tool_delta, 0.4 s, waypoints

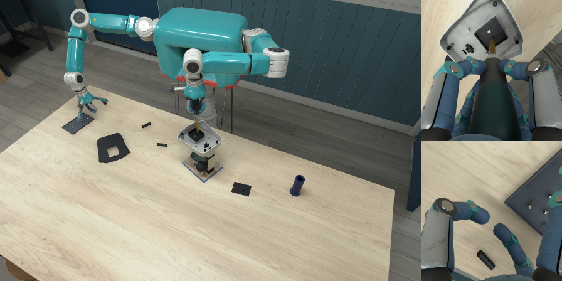R -661 1022 1156, 15 99 -5, -77 14 62, 12, tips 0 -13 111, 92 0 112, 0 12 111, -96 0 108. L -67 740 850, 0 100 0, -80 0 60, 22, tips 0 20 123, 17 0 123, 0 -16 123, -18 0 123. Base. Camera 1079, -1 74 67, 100 1 0

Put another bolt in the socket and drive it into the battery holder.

R522585508484510547501t500499500i504500496m500499500r500500500 L500500499500500500485t502478487i469499478m509533475r529499481 B500500500
